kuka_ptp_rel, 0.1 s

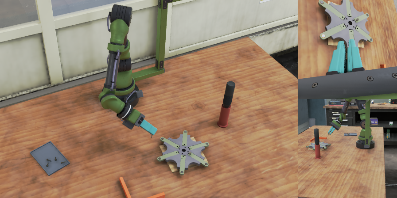R joints 11 16 -23 136 55 72 -34, 337 -12 117, 46 64 -62, 81 -1 59, 8. Camera 1294 -541 1290, -65 35 -68, 45 89 3

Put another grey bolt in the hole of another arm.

PTP_REL {A1 -1.86, A2 1.62, A3 1.53, A4 0.28, A5 5.35, A6 0.12, A7 3.58}
GRIP(0.3)
